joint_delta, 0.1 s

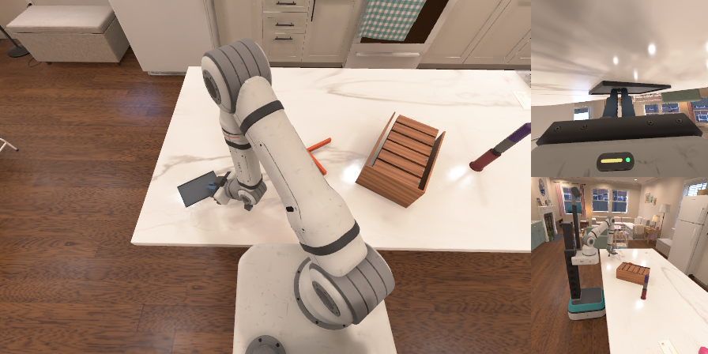R joints -35 54 135 155 62 -4, 416 352 19, 38 72 -57, -88 47 0, 6. Torso joints 502. Base. Head 0 58. Camera -7 150 759, 53 0 -85, 0 -100 0

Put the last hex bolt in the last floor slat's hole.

R511487508486496496494 B500500500
